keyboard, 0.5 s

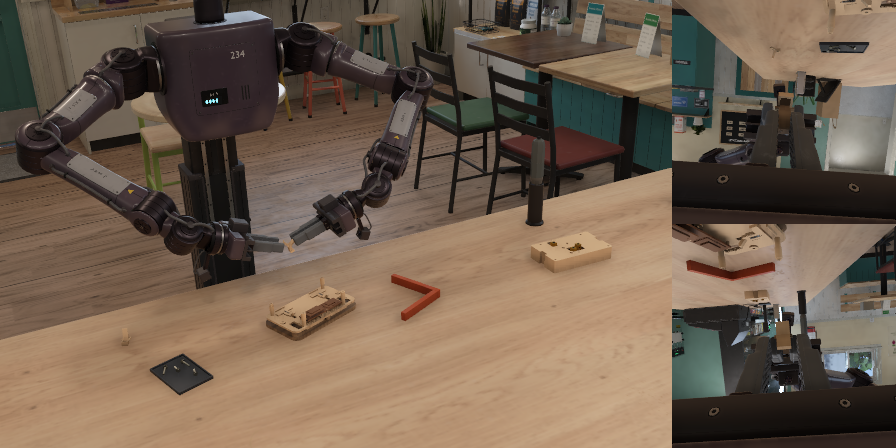R -173 743 1562, 85 34 40, -42 0 91, 23. L -125 739 1583, -86 34 -39, 41 0 -91, 10. Base. Camera 1662, -2 41 91, 100 5 0

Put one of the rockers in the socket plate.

R> a18 r7 s9 L> a1 f1 x9
